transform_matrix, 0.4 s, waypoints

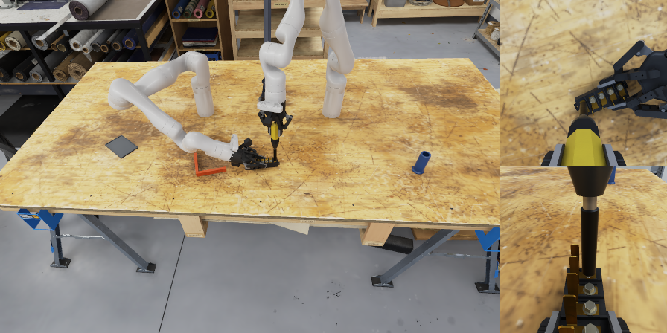R 446 -11 26, -15 87 -47, 99 17 0, 36. L 439 50 198, 1 0 -100, -29 -96 -1, 31. Camera 1360 70 965, -68 -10 -73, -8 99 -5
right matrix: -0.078 0.986 -0.148 0.446 0.468 0.167 0.868 -0.011 0.880 -0.001 -0.474 0.026; gripper: 0.036
left matrix: 0.958 -0.286 0.009 0.439 -0.286 -0.958 0.003 0.050 0.007 -0.006 -1.000 0.198; gripper: 0.031

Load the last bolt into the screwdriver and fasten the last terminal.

right matrix: -0.077 0.986 -0.148 0.446 0.480 0.166 0.861 -0.012 0.874 -0.005 -0.486 0.023; gripper: 0.027
left matrix: 0.958 -0.285 0.007 0.438 -0.285 -0.958 0.001 0.051 0.006 -0.003 -1.000 0.192; gripper: 0.021
